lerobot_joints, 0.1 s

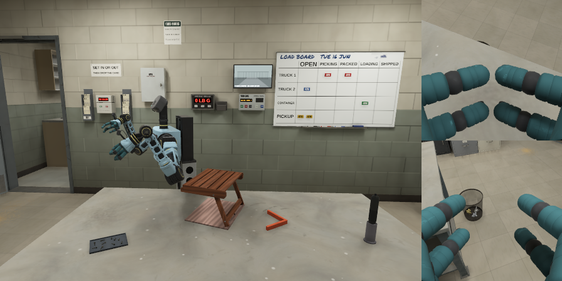R joints 27 43 28 126 92 -91 82, 442 -271 360, 66 67 -34, 71 -70 0, 45, tips 18 -31 131, 19 31 131, -19 31 131, -19 -31 131. L joints 2 55 55 122 73 -98 92, 420 482 310, 81 -4 -58, -3 -100 2, 3, tips 19 10 109, 19 -9 109, -19 -10 109, -19 10 109. Torso joints 584. Base. Camera 407 1819 625, -37 -91 -18, -93 37 0
{"right_j1.pos": 26.7, "right_j2.pos": 43.2, "right_j3.pos": 28.5, "right_j4.pos": 126.1, "right_j5.pos": 92.2, "right_j6.pos": -91.3, "right_j7.pos": 81.8, "right_grip.pos": 41, "right_thumb_x.pos": 18.5, "right_thumb_y.pos": -30.8, "right_thumb_z.pos": 131.3, "right_index_x.pos": 18.6, "right_index_y.pos": 30.8, "right_index_z.pos": 131.0, "right_middle_x.pos": -18.6, "right_middle_y.pos": 30.6, "right_middle_z.pos": 131.3, "right_ring_x.pos": -18.6, "right_ring_y.pos": -30.5, "right_ring_z.pos": 131.3, "left_j1.pos": 1.5, "left_j2.pos": 55.0, "left_j3.pos": 54.8, "left_j4.pos": 121.9, "left_j5.pos": 73.2, "left_j6.pos": -97.9, "left_j7.pos": 92.4, "left_grip.pos": 3, "left_thumb_x.pos": 18.6, "left_thumb_y.pos": 10.1, "left_thumb_z.pos": 109.0, "left_index_x.pos": 18.6, "left_index_y.pos": -9.5, "left_index_z.pos": 108.7, "left_middle_x.pos": -18.6, "left_middle_y.pos": -10.0, "left_middle_z.pos": 109.1, "left_ring_x.pos": -18.6, "left_ring_y.pos": 9.7, "left_ring_z.pos": 109.1, "t1.pos": 583.8, "forward.pos": 0.0, "left.pos": 0.0, "turn_left.pos": 0.0}

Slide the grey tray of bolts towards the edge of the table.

{"right_j1.pos": 26.7, "right_j2.pos": 43.2, "right_j3.pos": 28.4, "right_j4.pos": 126.1, "right_j5.pos": 92.2, "right_j6.pos": -91.3, "right_j7.pos": 81.8, "right_grip.pos": 41, "right_thumb_x.pos": 18.4, "right_thumb_y.pos": -31.0, "right_thumb_z.pos": 131.4, "right_index_x.pos": 18.6, "right_index_y.pos": 31.2, "right_index_z.pos": 131.1, "right_middle_x.pos": -18.6, "right_middle_y.pos": 31.0, "right_middle_z.pos": 131.3, "right_ring_x.pos": -18.6, "right_ring_y.pos": -30.9, "right_ring_z.pos": 131.3, "left_j1.pos": -0.9, "left_j2.pos": 53.9, "left_j3.pos": 55.1, "left_j4.pos": 116.7, "left_j5.pos": 71.3, "left_j6.pos": -98.4, "left_j7.pos": 86.4, "left_grip.pos": 3, "left_thumb_x.pos": 18.6, "left_thumb_y.pos": 9.8, "left_thumb_z.pos": 109.3, "left_index_x.pos": 18.6, "left_index_y.pos": -9.7, "left_index_z.pos": 109.0, "left_middle_x.pos": -18.6, "left_middle_y.pos": -10.3, "left_middle_z.pos": 109.3, "left_ring_x.pos": -18.6, "left_ring_y.pos": 10.1, "left_ring_z.pos": 109.4, "t1.pos": 583.8, "forward.pos": 0.0, "left.pos": 0.1, "turn_left.pos": 0.0}
